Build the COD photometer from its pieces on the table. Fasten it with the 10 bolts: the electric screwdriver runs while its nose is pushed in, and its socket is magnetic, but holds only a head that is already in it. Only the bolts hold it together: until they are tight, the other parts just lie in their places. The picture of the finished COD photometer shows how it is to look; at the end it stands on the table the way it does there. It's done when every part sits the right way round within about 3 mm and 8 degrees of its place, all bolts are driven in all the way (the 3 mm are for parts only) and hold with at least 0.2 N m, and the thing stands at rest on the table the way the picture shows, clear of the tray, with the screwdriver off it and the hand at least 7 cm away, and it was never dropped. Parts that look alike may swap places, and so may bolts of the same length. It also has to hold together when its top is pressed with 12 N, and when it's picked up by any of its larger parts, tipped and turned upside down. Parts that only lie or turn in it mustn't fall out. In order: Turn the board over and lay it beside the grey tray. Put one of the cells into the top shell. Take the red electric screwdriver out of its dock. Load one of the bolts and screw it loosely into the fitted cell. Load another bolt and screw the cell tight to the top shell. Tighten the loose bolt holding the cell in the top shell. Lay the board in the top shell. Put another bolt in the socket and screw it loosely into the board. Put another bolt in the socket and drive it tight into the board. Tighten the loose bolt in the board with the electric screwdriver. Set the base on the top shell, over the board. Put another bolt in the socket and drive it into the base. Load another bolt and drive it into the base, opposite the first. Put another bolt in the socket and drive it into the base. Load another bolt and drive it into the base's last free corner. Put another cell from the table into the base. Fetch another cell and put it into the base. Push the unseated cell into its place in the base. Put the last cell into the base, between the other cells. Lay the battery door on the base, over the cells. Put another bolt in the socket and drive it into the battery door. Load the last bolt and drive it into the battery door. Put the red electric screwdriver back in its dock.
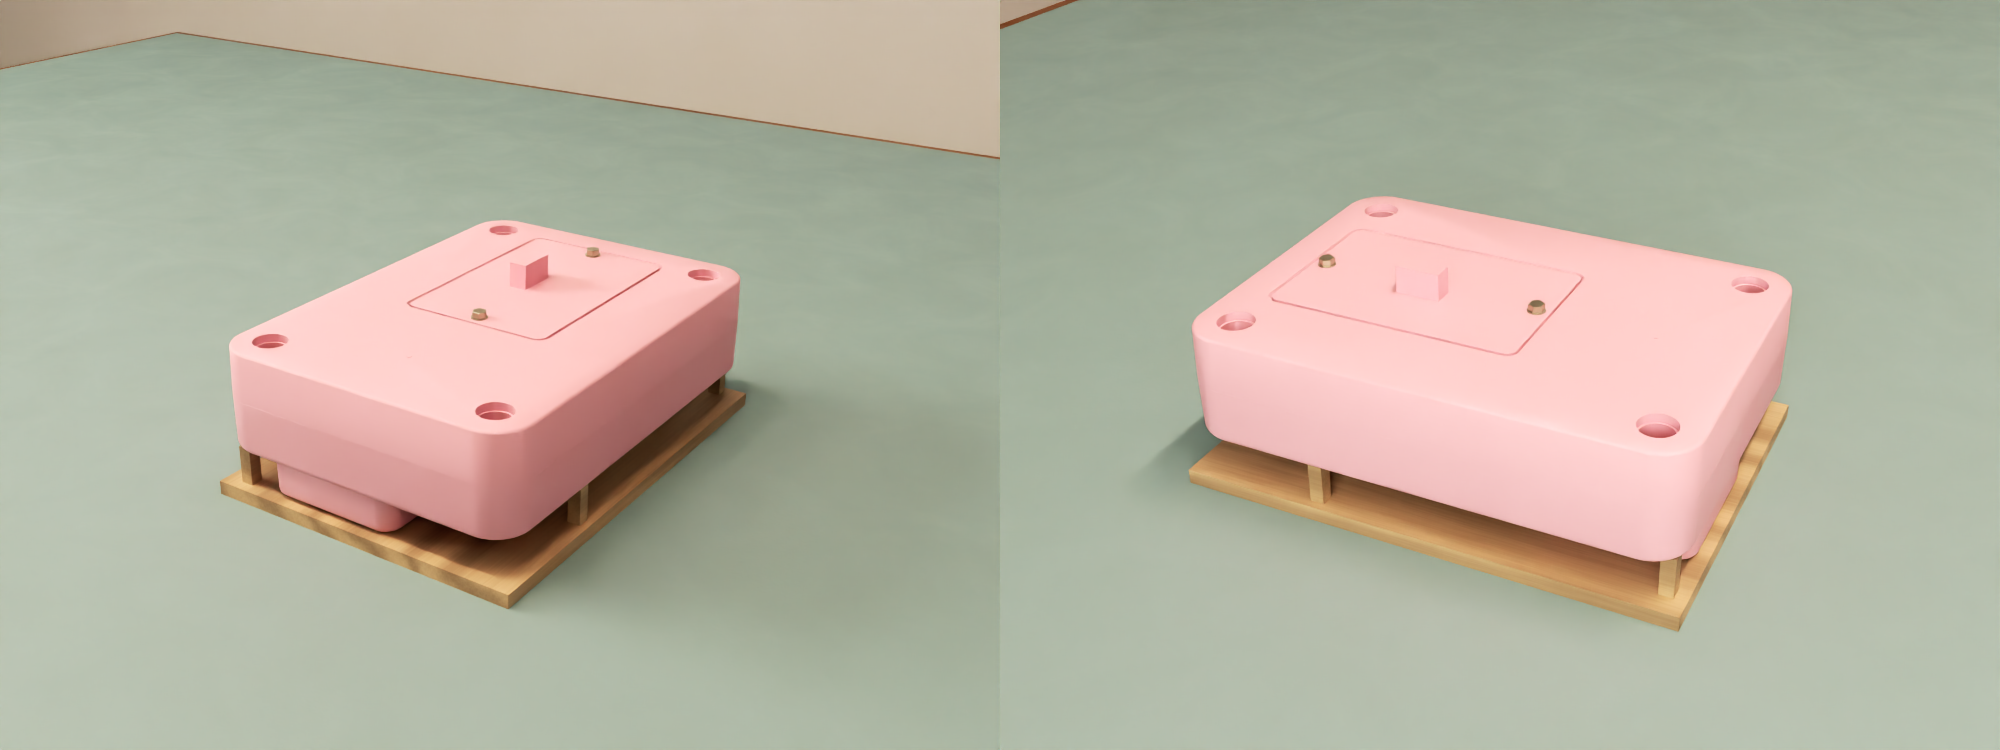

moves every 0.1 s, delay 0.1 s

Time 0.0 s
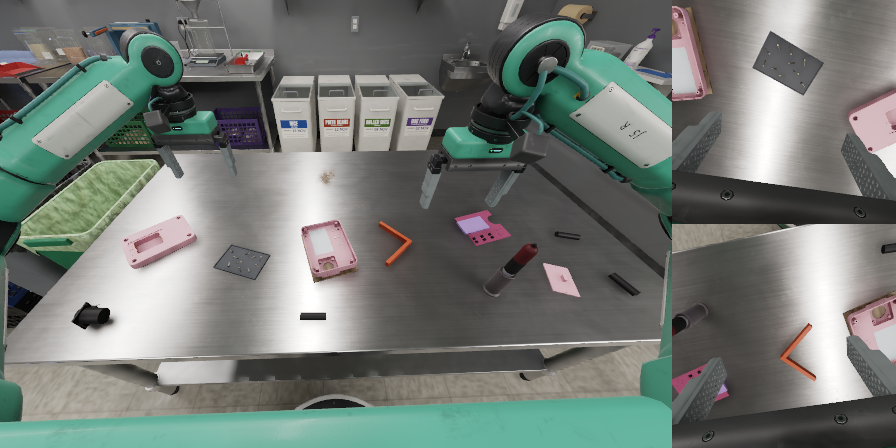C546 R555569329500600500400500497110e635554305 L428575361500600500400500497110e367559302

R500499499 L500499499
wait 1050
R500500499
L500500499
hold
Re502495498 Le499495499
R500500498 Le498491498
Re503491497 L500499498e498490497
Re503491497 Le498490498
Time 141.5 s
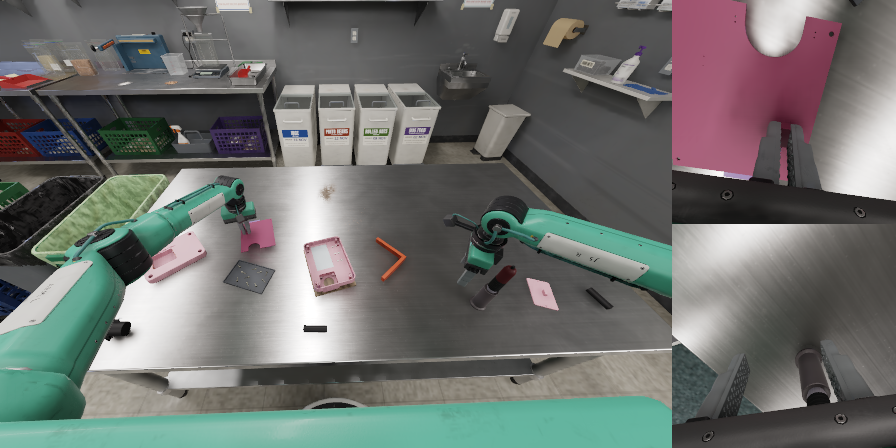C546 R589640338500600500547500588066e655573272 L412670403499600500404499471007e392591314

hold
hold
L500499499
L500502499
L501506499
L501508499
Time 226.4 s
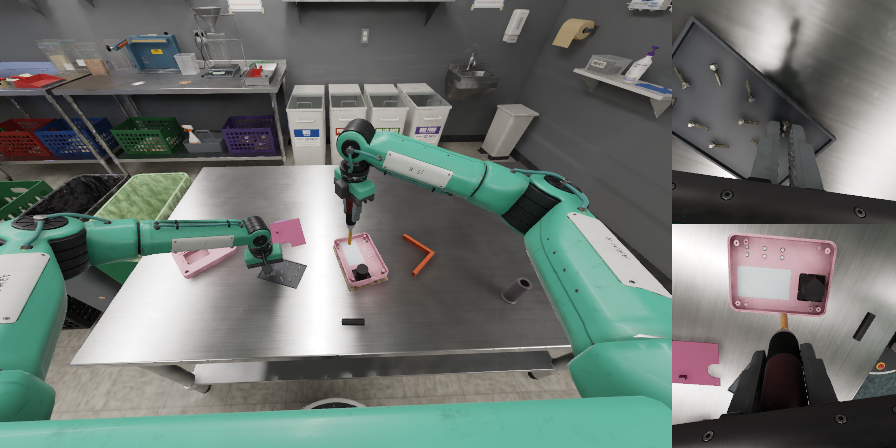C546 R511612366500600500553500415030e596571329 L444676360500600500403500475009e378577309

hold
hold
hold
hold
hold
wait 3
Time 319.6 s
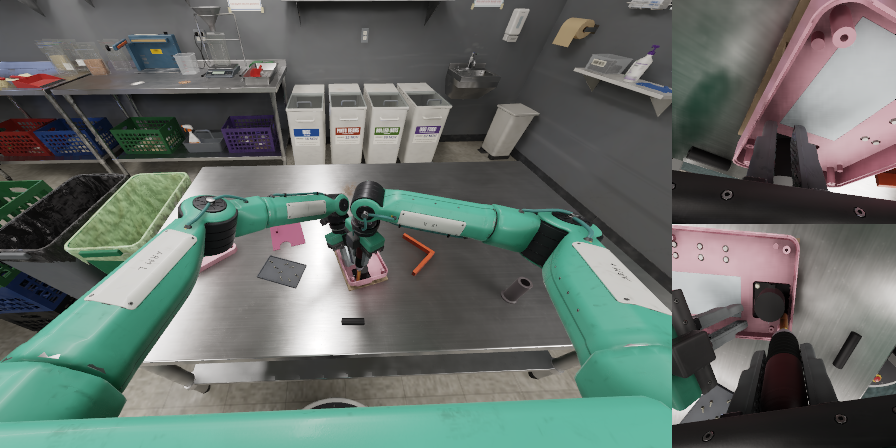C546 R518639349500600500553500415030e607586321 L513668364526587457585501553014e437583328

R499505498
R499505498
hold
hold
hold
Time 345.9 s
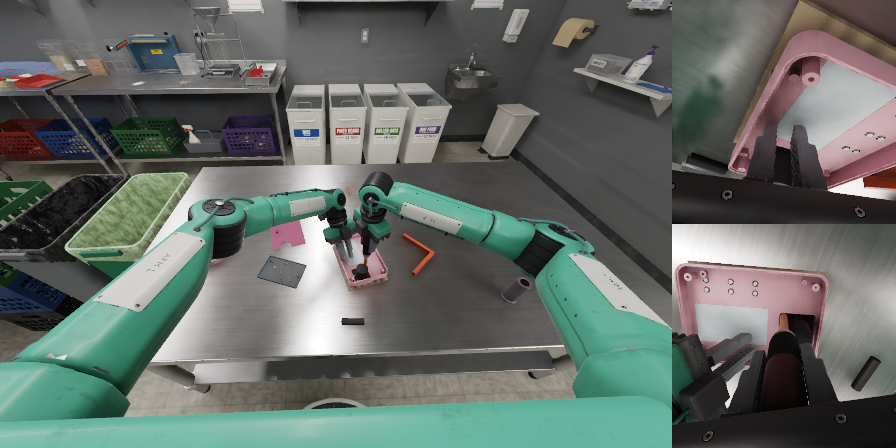C546 R525641362500600499553499415030e607593319 L511668370526587458585500553014e441584328

hold
R499504499
hold
R499504499
hold
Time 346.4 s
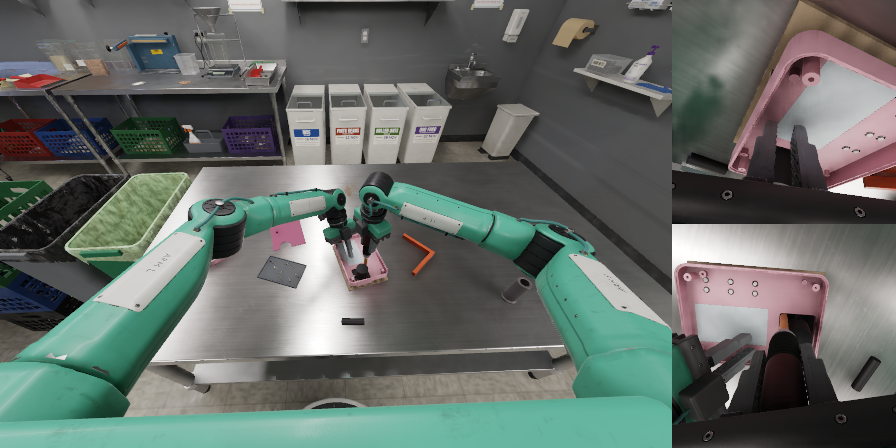C546 R525641362500600499553499415030e607593319 L511668370526587458585500553014e441584328

hold
hold
hold
Re496517494
hold
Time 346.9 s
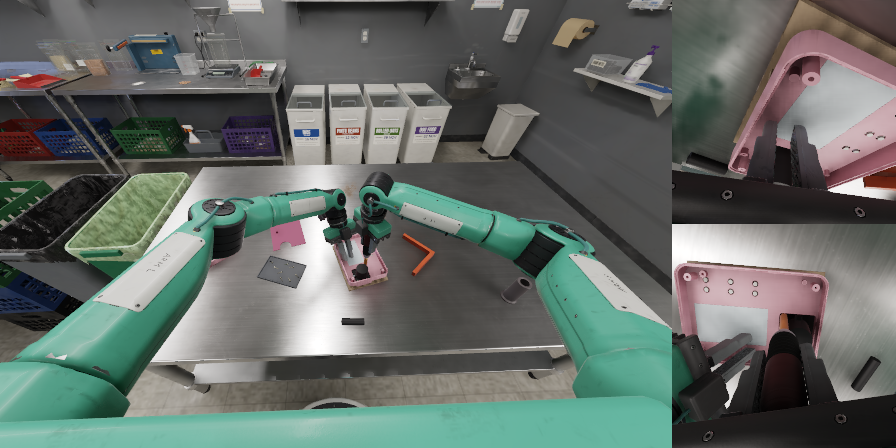C546 R525641362500600499553499415030e606595318 L511668370526587458585500553014e441584328

L500501499
R499502499 L500502499
R499501499 L500502499
L499501499
R499501500 L499501499
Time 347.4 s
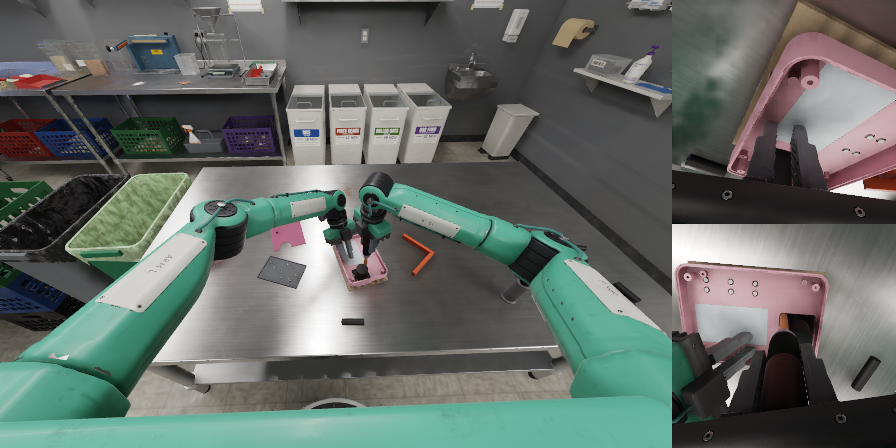C546 R525641362500600499553499415030e606597317 L512669370526587457585500553014e441585328

R499500500
R499497500
R499495499
R499492499
R499487499
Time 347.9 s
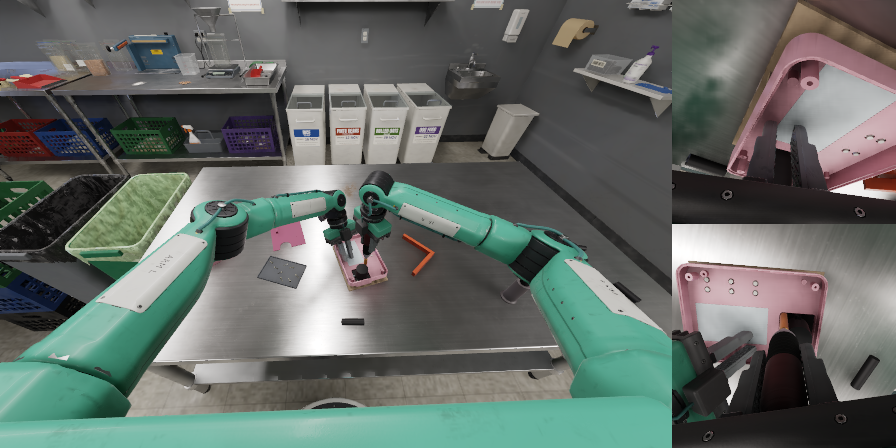C546 R525640362500600499553499415030e606596317 L512669370526586457585500553014e442585328

R499487499
hold
hold
hold
hold
hold
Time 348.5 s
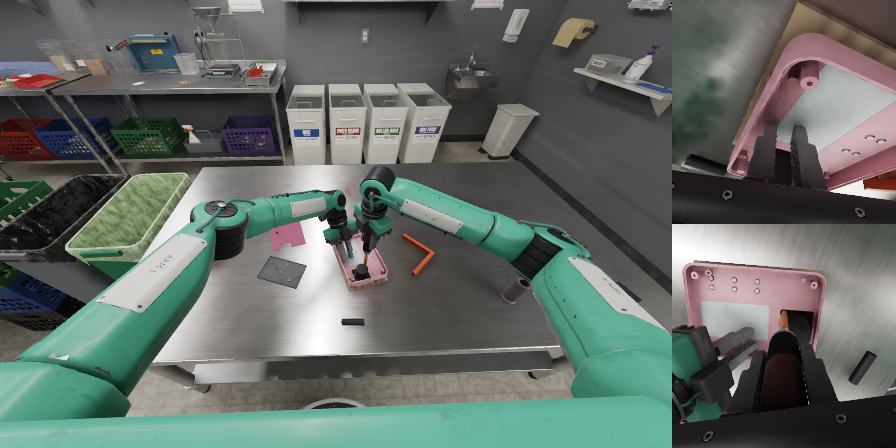C546 R525637362499600499553500415030e606595318 L512669370526586457585500553014e442585328

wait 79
R499492499 L498494499
R499482498 L497482500
R503474497 L495471503
R511471494e511484501 L493465505501500500505
R523475490 L485471509503501501500e490480504
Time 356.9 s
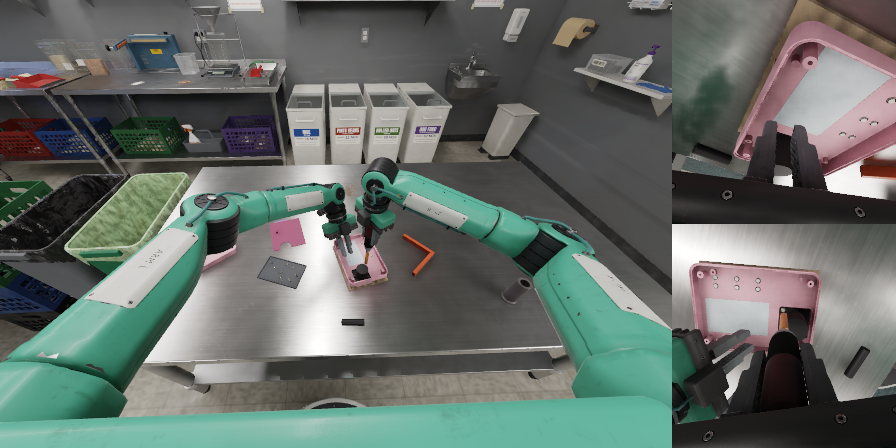C546 R527628361499600500553500415030e609591318 L510659372526587458585500553015e437579329

R536481486e533486485 L473483514506503502500
R543486484 L461494519508504503500
R545488483 L454500523509504504500
R544490481 L451501525510505504500
R545490481 L450500525510505504504e482493499
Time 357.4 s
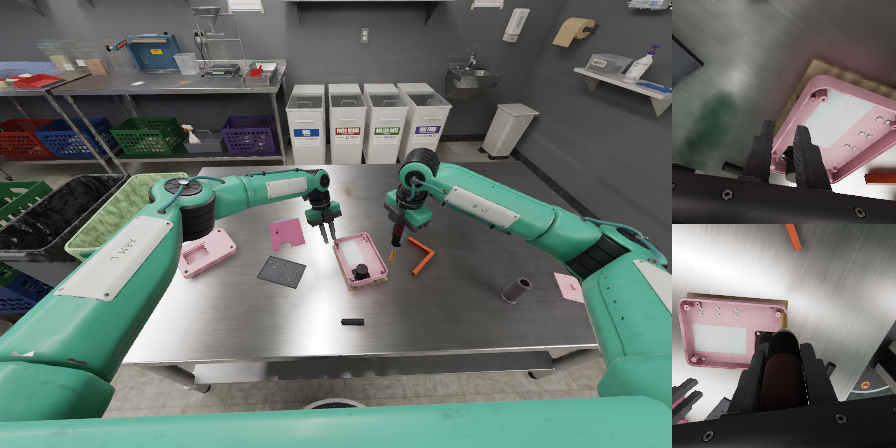C546 R548621353499600500553500415030e627585307 L490656382519593469588498547019e426573329

R546489482 L449501524510505504500
R545488482 L449502523510505504504
R545488482e532484465 L448501523510505505500e482495497
R544490481 L447499524510505505500
R544491482 L448498524510505505500
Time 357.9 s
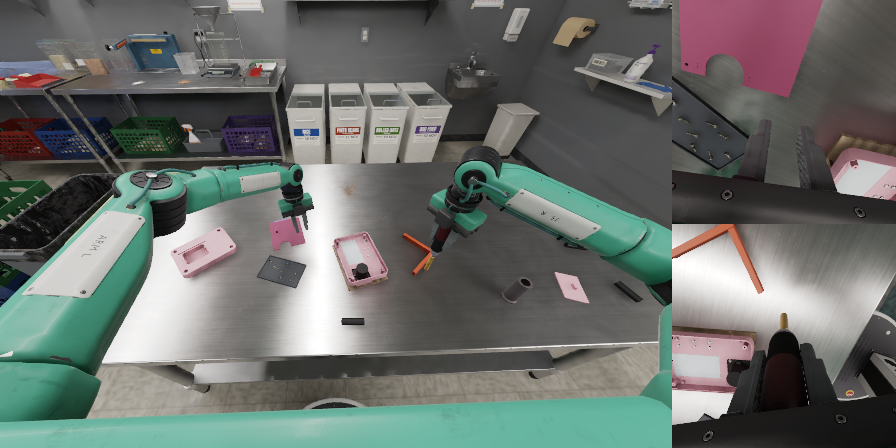C546 R572615344499600500553500415030e646577288 L464656396509598485593497538024e415568328

R543490483 L448500524510505505500e489499497
R536490486e518486468 L452503523509505505500
R527492489 L455505519509505505500
R515496492 L468512511506504504500
R506496497 L484516506e505510500
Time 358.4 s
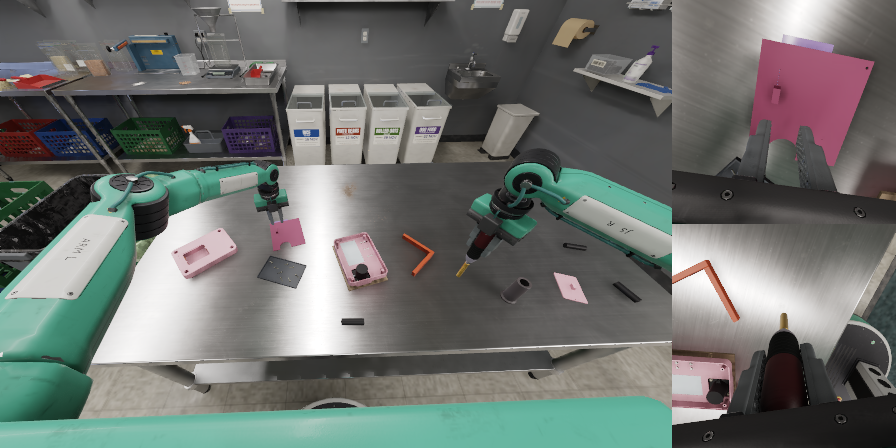C546 R589613338499600500553500415030e655572272 L440659407500600499596500529024e408570326

Re500500501 L496516501501500500500
L499508500
hold
hold
L499498498
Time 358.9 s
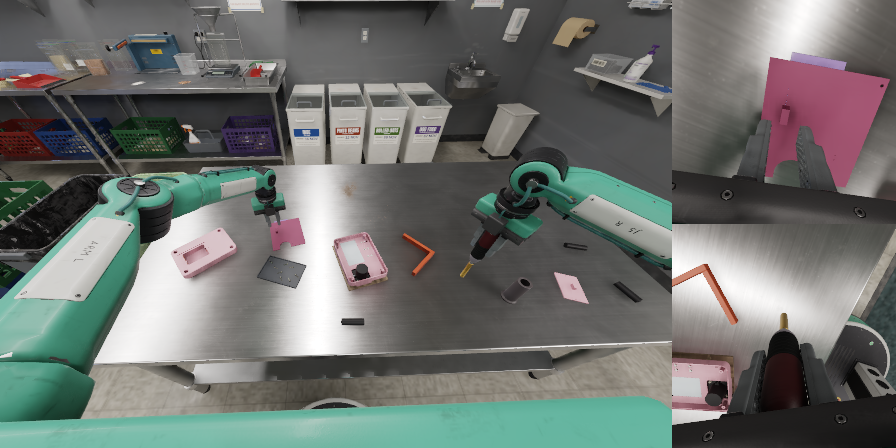C546 R590613338499600499553500415030e655571272 L440663407500600500596500529024e410571326

hold
hold
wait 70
L499501499
L500508499
L500514500
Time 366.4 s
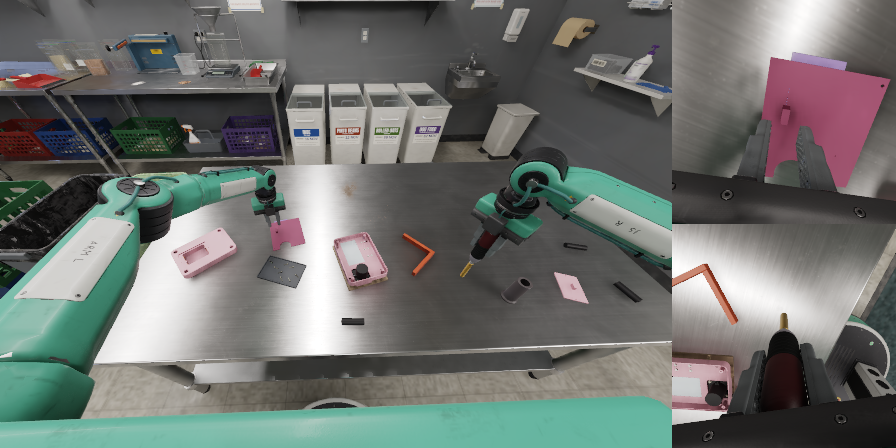C546 R590613338499600499553500415030e655571272 L440664408500600500596500529024e410572327

L500516500
L499515500
L499514500
L499513499
hold
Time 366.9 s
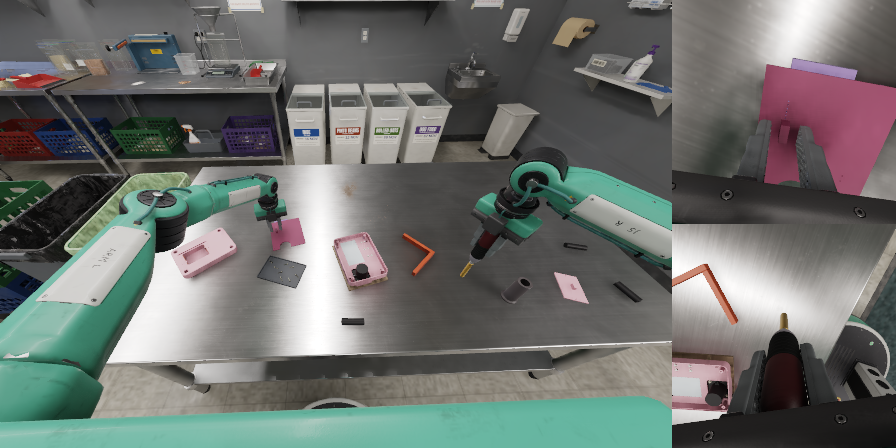C546 R590613338499600499553500415030e655571272 L440673408500600500596500529024e415579326

hold
hold
L499499498
L499499498500500500476
hold
hold
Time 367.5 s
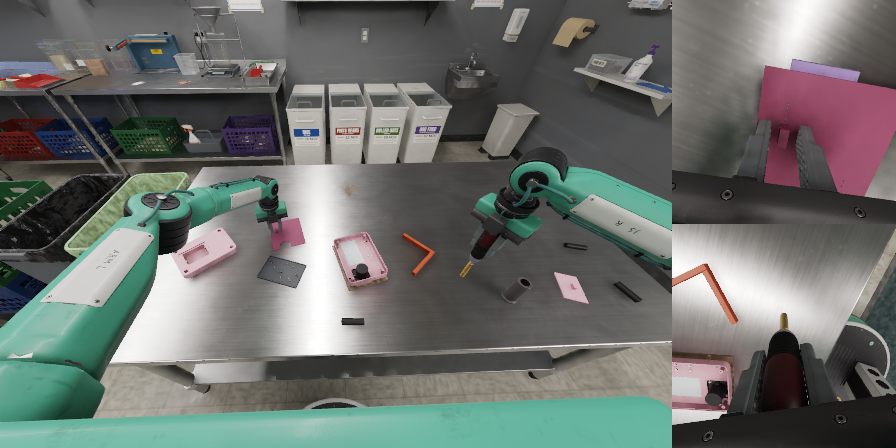C546 R590613338499600499553500415030e655571272 L440673408500600500596500529007e415579326

L500499499
hold
hold
hold
hold
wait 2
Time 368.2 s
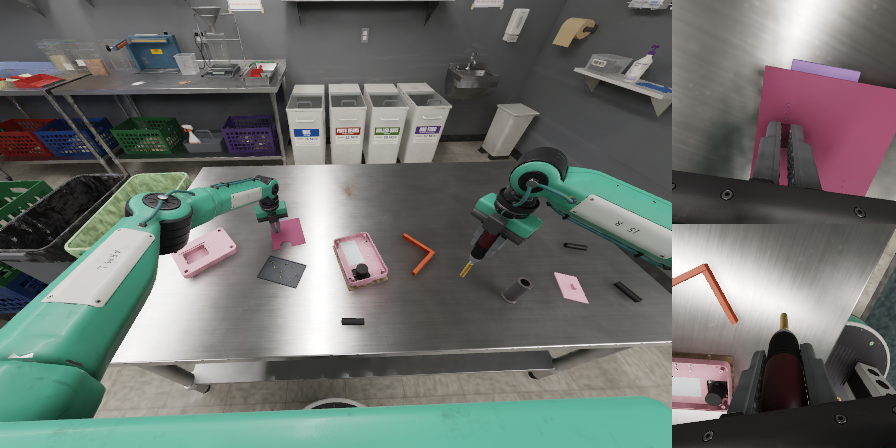C546 R590613338499600499553500415030e655571272 L440673408500600500596500529007e415579326

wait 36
L499495499
L500485499
L504476498
R499497498 L514474493
L526476487e498480503
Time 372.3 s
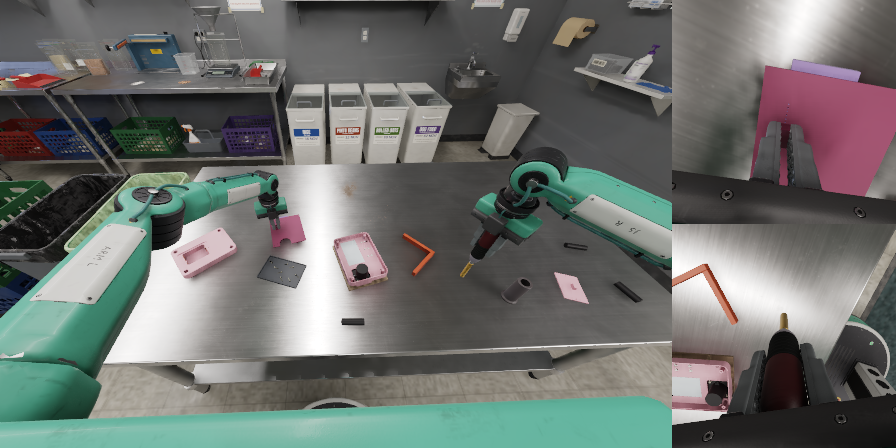C546 R590613337499600499553500415030e655571272 L443666407500600500596500529007e412574327

L536480481
L543483478
L545485477e511486503
Re499499502 L545487476
L544489476
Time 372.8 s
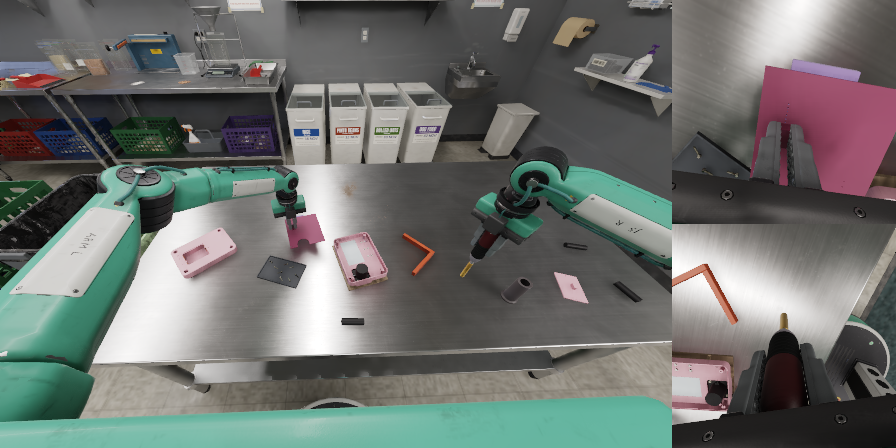C546 R590613338499600500553500415030e655571272 L464659397500600500596500529007e414565328

L543493476e518494504
Re499500502 L545491478
L545493476e524494505
L545494474
L546489476
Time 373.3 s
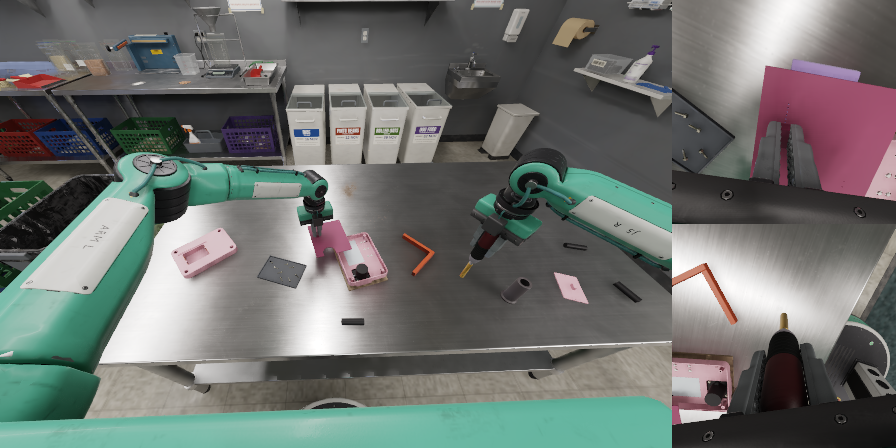C546 R590612337499600499553500415030e655572272 L488654385500600500596500529007e423560330

L545491476e529496503
Re499499502 L542494478
L537498479e527501501
Re499505502 L528507482
L514511492e516508500
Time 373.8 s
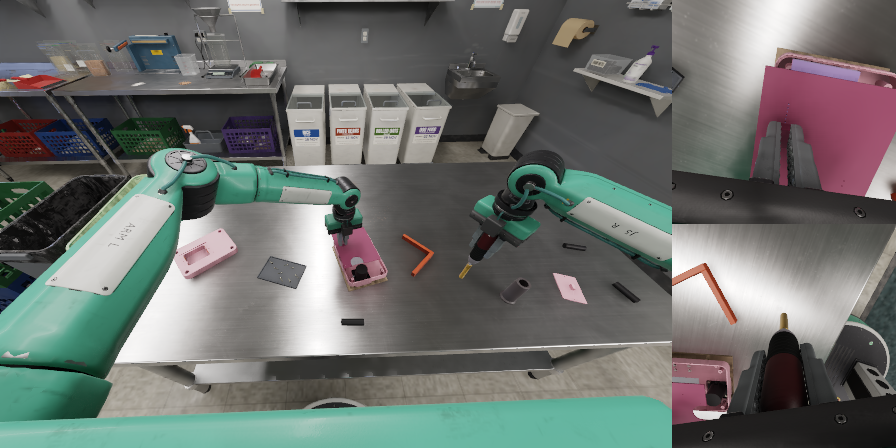C546 R590615338499600500553500415030e654572272 L509655375500600500596500529007e436561331

Re499506502 L502518496
L498507501
hold
hold
hold
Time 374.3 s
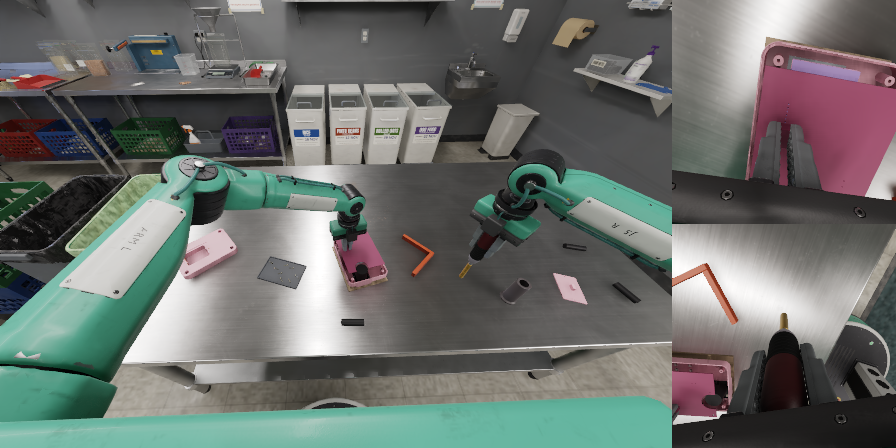C546 R589614337499600499553500415030e654573272 L510659374500600500596500529007e437563331

hold
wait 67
L500499498
L500500497
L500501497
L499503498
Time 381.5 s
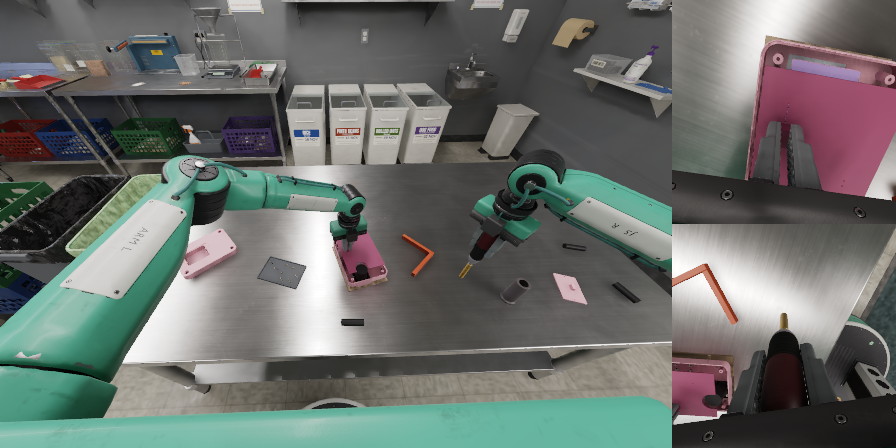C546 R589614338499600499553500415030e654573272 L510660374500600500596500529007e437564331

L499505499
L500507499
L500508498
L500507498
hold
